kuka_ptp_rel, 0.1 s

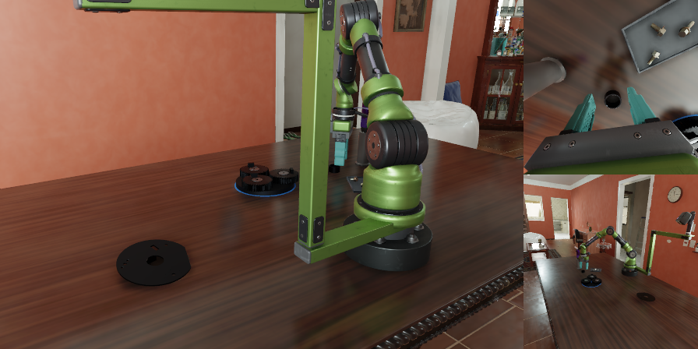R joints 22 41 -15 90 -3 60 -97, 404 -253 804, 1 0 -100, -64 77 0, 58. Camera -494 604 1175, 80 -51 -33, -54 -84 0

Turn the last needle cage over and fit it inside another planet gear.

PTP_REL {A1 -0.29, A2 0.34, A3 0.08, A4 -0.19, A5 0.10, A6 -0.18, A7 0.40}
GRIP(53.4)
